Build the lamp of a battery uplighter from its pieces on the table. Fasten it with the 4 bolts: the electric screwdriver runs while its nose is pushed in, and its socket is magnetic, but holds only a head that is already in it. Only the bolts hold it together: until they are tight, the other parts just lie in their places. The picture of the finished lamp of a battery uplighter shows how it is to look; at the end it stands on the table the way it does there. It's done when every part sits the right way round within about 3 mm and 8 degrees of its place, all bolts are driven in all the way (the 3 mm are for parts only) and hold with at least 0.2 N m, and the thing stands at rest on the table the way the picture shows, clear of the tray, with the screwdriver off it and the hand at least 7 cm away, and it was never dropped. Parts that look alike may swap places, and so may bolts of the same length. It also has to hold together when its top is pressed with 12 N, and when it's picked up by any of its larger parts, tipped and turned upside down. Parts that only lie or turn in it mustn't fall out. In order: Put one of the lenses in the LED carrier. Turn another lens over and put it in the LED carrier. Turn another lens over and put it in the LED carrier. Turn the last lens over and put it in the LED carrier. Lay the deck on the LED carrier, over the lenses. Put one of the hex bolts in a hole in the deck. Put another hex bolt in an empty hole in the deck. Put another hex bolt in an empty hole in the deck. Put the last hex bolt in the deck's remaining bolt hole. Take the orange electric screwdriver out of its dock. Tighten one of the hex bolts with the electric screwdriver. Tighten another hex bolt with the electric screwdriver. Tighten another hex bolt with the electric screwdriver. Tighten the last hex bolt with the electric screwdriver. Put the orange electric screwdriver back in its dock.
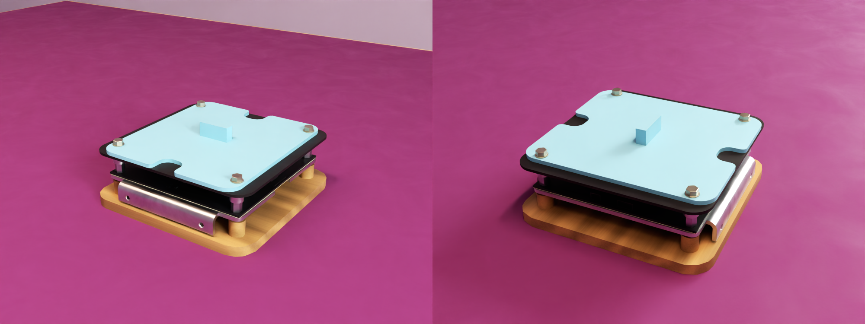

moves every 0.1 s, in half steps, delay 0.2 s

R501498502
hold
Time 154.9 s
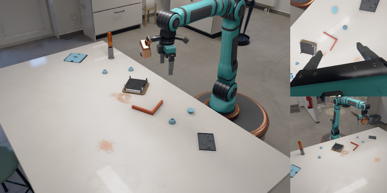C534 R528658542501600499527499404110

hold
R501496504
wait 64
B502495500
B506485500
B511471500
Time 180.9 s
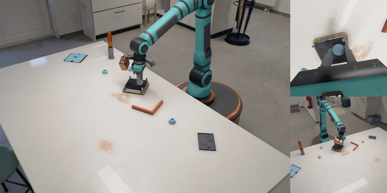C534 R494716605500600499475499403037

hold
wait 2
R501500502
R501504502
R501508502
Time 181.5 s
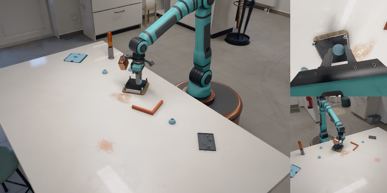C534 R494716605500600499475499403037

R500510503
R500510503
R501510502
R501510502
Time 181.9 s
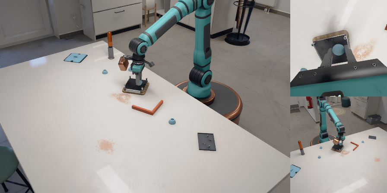C534 R494718605500600499475499403037

R501510502
R501510502
R501508502
R501506502
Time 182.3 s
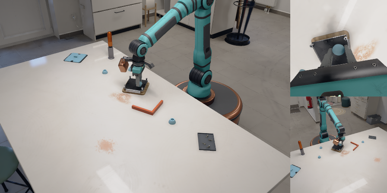C534 R494720605500600499475499403037

R501504502
R503504503
R503504503
R501504502
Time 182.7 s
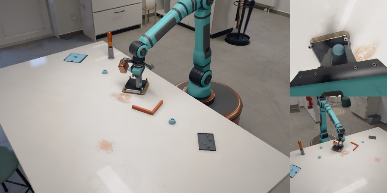C534 R494722605500600499475499403037

R501498502
hold
hold
hold
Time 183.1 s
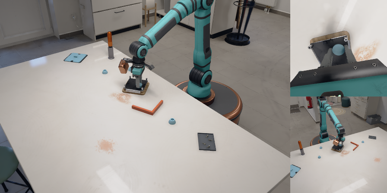C534 R494722605500600499475499403037

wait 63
R501498502500500500515
R501498502500500500506
hold
R501494502
R501488502
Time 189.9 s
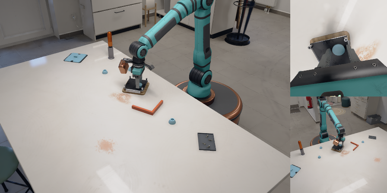C534 R494722605500600499475499403043

R500478503
R500466506500498503500
R497456515501492504500
R497452527501484507513
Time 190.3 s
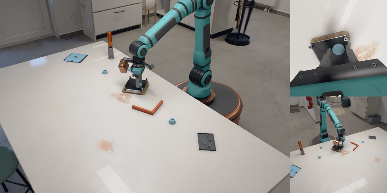C534 R494720605500600499475499403043

R492460543502476511500
R488470557502468517500
R486480567501464520500
R485484571500462521500
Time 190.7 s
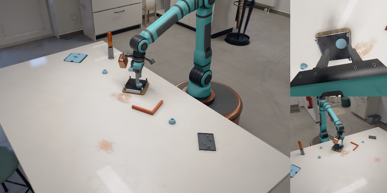C534 R493713610495600500486499401056

R485490571500460521500
R485492571498460520500
R485498571497460521500
R485500571494460521500
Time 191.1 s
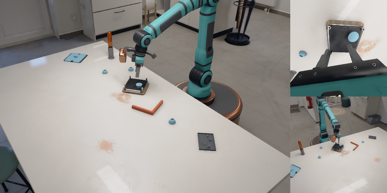C534 R490710624481598496514499401056

R487500571494460521500
R489500570494460521500
R489500570491460521500
R488504569490460519500
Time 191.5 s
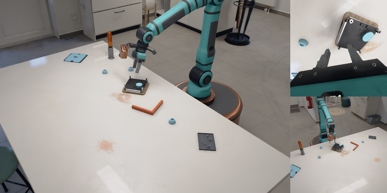C534 R487711636473595488535499406056

R485504568489460518500
R485504568489460518500
R485506568489460518500
R485508568486460517500
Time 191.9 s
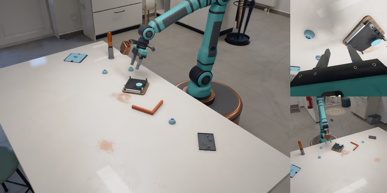C534 R485712648467591474558498418056

R485512568485460516500
R488514569483460514500
R488520566485462513500
R488524560486464512500
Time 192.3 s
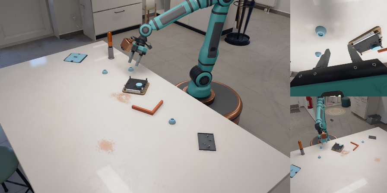C534 R482714660466584458576498435056

R489528549489470509500
R493530538491478505500
R495524522494486502500
R498518513
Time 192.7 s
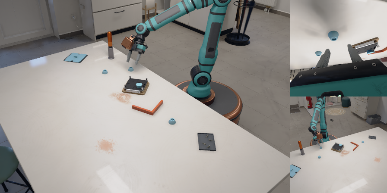C534 R479719671471578444588499453056

R500510503
hold
hold
hold
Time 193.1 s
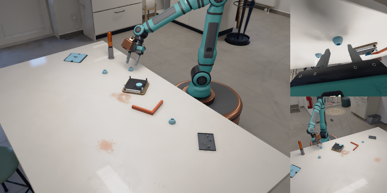C534 R479722673473577442590499457056

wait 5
R502500499497500503500
R499504496491500505500
R497510490481500508500
R495516485472500513500
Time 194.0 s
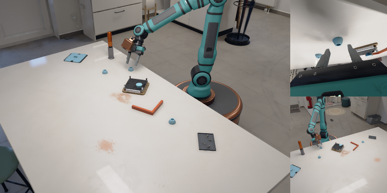C534 R479722673472576441590499457056

R497522484470500515500
R497524487475500514500
R499522493481500508500
R499516496488500505500
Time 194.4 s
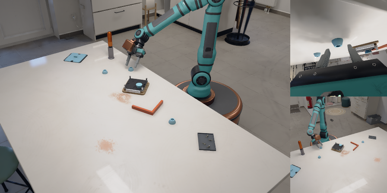C534 R478727670467562429590499457056

R502510499
hold
hold
hold
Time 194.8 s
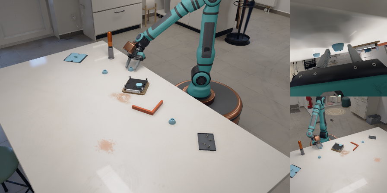C534 R477729670465558426590499457056

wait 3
R503500500
R503502500
R503504500
R500504500
hold
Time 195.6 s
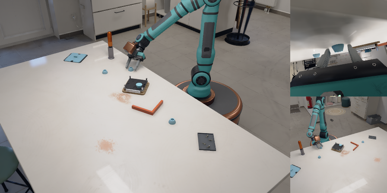C534 R477730670465558426590499457056

R502502499
R502498499
hold
hold
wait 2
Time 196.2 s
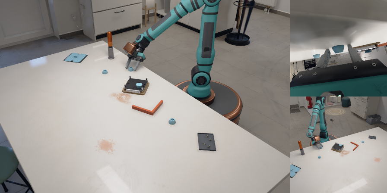C534 R477730670465558426590499457056

hold
R501498502500500500475
hold
hold
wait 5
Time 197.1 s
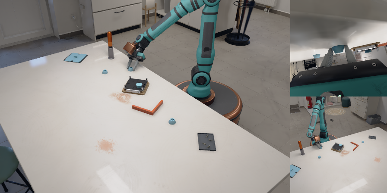C534 R477730670465558426590499457037

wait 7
R502496499
R502494499
R502488499
R503484500504500499500
R502482499512500495500
R502482499519500492500
R502484496526500488500
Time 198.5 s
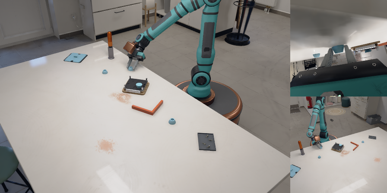C534 R477728670466560428590499457037

R502488496532500485500
R502492496535500483500
R502494499538500480500
R502494499540500482500
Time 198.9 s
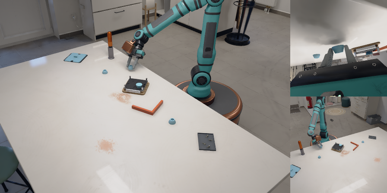C534 R477726669471573438590499457037

R499494498540500482500
R499494498540500482500
R500494500540500482500
R500492500540500482500
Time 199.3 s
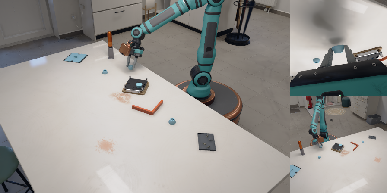C534 R477726669481588457590498456037

R501492502540500482500
R501494502538500480500
R501496502538500480500
R500496500540500482500
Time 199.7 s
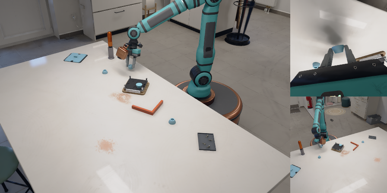C534 R477724669493598483590499456037

R502496499540500482500
R503494500541500480500
R503494500541500480500
R503496500541500480500
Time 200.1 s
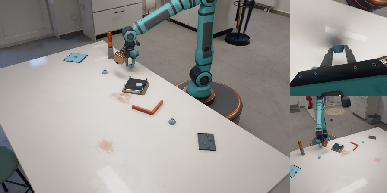C534 R477724669505600508590499456037

R503500500538500480500
R503504500537500482500
R503508503533500483500
R503508503528500487500
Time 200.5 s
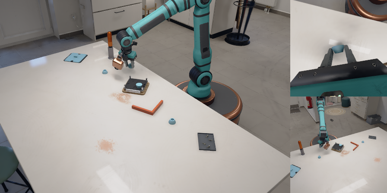C534 R477724668516594529589499455037

R501508502519500492500
R501504502512500495500
R501502502
hold
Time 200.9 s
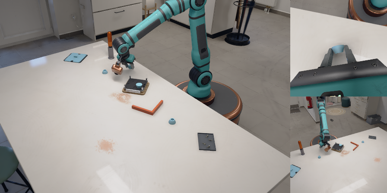C534 R477725669523587544589499455037

hold
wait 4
R500502500
R500504500
R502506499
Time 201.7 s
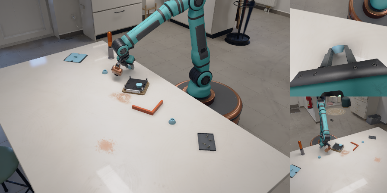C534 R477726669523586545589499455037

R503504500
R503504500
R501504502
R500506500
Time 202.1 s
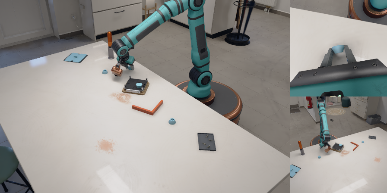C534 R477727668523586545589499455037

R500506500
R501506502
R501498502
hold
